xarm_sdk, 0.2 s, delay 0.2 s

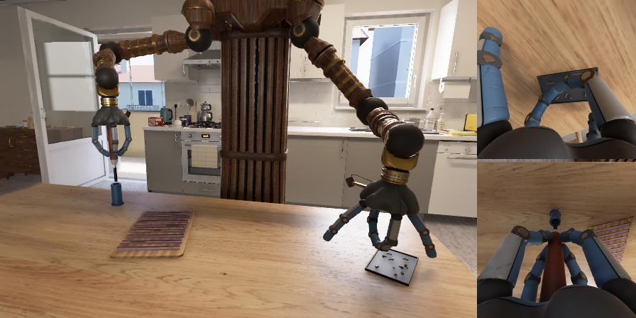R 448 -468 217, 1 1 -100, 71 71 1, 22, tips 0 -24 178, 19 0 178, 0 18 178, -22 0 178. L 653 455 46, 3 -12 -99, -100 -10 -1, 0, tips 0 7 162, 127 0 172, 0 -8 162, -134 0 167. Base. Camera 1362 241 408, -96 -21 -20, -22 98 1
right.set_servo_cartesian([447.6, -468.4, 217.4, 179.3, -0.2, 134.9])
right.set_gripper_position(97)
right.move_thumb(0.0, -24.2, 177.7)
right.move_index(19.4, 0.4, 178.5)
right.move_middle(-0.2, 17.8, 178.3)
right.move_ring(-21.9, 0.1, 177.9)
left.set_servo_cartesian([652.8, 455.4, 46.3, -179.2, -6.9, -84.5])
left.set_gripper_position(0)
left.move_thumb(0.0, 7.3, 162.1)
left.move_index(126.6, 0.0, 171.7)
left.move_middle(0.1, -7.7, 162.0)
left.move_ring(-133.8, 0.1, 166.6)
base.move(0.0, 0.0, 0.0)

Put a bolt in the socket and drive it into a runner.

right.set_servo_cartesian([460.0, -446.0, 253.2, 175.3, -2.2, 140.9])
right.set_gripper_position(32)
right.move_thumb(-1.0, 2.9, 160.7)
right.move_index(-22.6, -0.6, 145.5)
right.move_middle(1.8, -23.1, 145.3)
right.move_ring(16.0, -2.8, 150.9)
left.set_servo_cartesian([653.1, 402.7, 70.3, -176.9, -12.4, -101.0])
left.move_thumb(0.0, 6.0, 160.5)
left.move_index(126.4, 0.0, 171.8)
left.move_middle(0.1, -5.4, 160.2)
left.move_ring(-125.8, 0.1, 171.5)
base.move(0.0, 0.1, 0.0)
